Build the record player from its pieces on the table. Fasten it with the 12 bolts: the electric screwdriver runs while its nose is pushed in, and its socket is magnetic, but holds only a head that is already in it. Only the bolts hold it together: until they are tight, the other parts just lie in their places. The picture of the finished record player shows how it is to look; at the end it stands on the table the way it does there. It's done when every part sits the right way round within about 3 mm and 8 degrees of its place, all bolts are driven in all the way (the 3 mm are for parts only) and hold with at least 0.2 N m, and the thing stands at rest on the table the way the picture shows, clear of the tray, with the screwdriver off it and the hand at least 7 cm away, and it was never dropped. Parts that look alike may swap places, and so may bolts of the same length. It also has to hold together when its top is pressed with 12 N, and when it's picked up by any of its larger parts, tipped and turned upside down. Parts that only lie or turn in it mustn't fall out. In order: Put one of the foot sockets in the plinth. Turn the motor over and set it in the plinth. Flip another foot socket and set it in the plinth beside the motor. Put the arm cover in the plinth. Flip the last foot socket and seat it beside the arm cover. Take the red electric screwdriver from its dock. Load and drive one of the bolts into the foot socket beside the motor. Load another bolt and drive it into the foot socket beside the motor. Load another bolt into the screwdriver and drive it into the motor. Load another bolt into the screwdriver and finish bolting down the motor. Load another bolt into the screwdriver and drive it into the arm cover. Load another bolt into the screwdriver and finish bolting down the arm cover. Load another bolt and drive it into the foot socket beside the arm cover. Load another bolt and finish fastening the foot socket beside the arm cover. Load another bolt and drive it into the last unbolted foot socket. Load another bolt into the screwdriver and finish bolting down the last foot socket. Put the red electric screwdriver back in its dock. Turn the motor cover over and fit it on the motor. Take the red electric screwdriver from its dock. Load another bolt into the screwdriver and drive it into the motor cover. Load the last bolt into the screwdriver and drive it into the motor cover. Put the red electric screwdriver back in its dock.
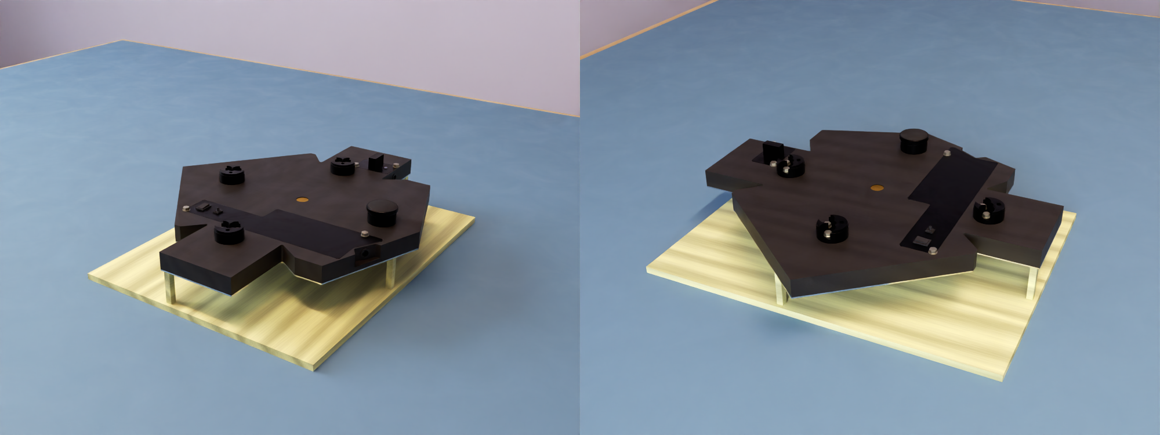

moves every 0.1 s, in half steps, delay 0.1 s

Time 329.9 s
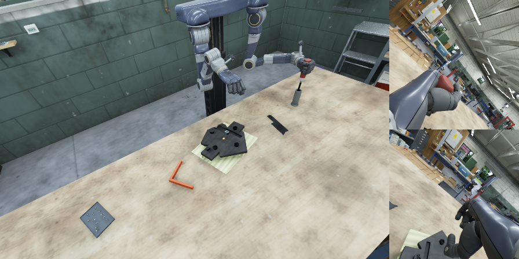C543 R534638454517594472555467423021t517522607i517571608m506544574r490540566l479540560e493660530 L631631502431492429428511569000t535437604i520465573m505464575r491471569l480471568e580660589

L454448487
L432466480
L416480478500502498500
L416486478
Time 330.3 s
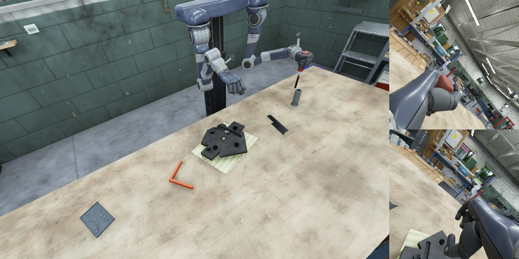C543 R534638454517595472555467423021t517522607i517571608m506544574r490540566l479540560e493660530 L620622498430492429428512569000t535437604i520465573m505464575r491471569l480472568e575659593

L424488481
L443494486
L463498493l499490477
L482498499t497488491
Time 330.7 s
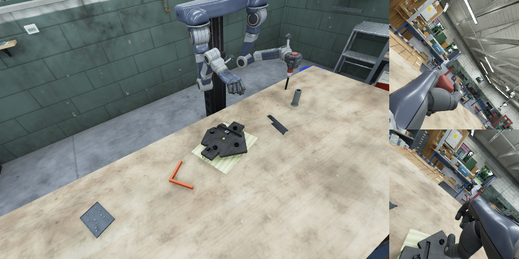C543 R534638454517594472555467423021t517522607i517571608m506544574r490540566l479540560e493660530 L605620494430492429429512569000t535437604i520465573m505464575r491471569l480472568e570658598

hold
L498498502
hold
Ll498490477
Lt497489493
R498496502 L498496502
R498486502e500486500 L498486502e495486495
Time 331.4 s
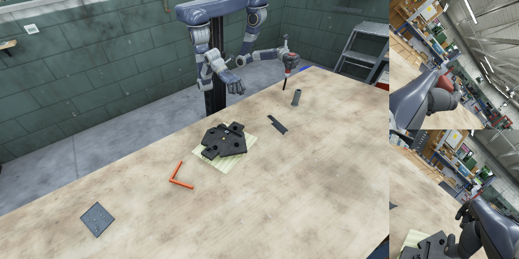C543 R534638454517595472555467423021t517522607i517571608m506544574r490540566l479540560e494660530 L604620494430492429429512569000t535436602i520466573m505464575r491471569l480472568e569658599

R500468502e500468502 L498468502500500498500t497489494e495468495
R498456502e500454502 L500454502e500454498
R498452502e498452502 L498452502e502452500
R498454502e498454502 L498454502e500454502
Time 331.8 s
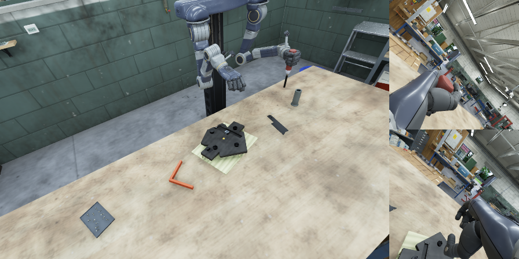C543 R534630454517594472555467423021t517522607i517571608m506544574r490540566l479540560e494651530 L604612494430492429429513569000t535437604i520466573m505464575r491471569l480472568e569649598

R500466502e500464502 L498464502e500464502
R500484502 L498482502
Lt498489493
hold
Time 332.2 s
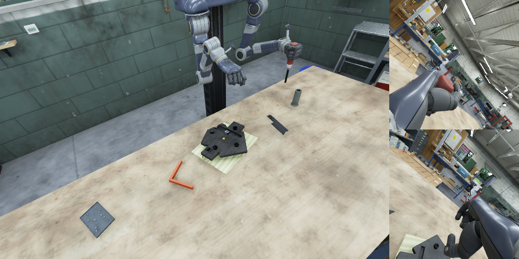C543 R534625454517595472555467423021t517522607i517571608m506544574r490540566l479540560e494647530 L603607494430492429429512569000t535437604i520466573m505464575r491471569l480472568e569645598

hold
hold
hold
hold
R498498502 B500499500
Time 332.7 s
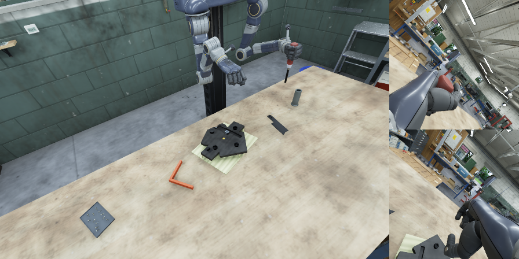C543 R534625454517594472555467423021t517522607i517571608m506544574r490540566l479540560e494647530 L603607494430492429429513569000t535437604i520466573m505464575r491471569l480472568e569645598

B501496500
Lt498489493 B502490500
B503483500
B504477500
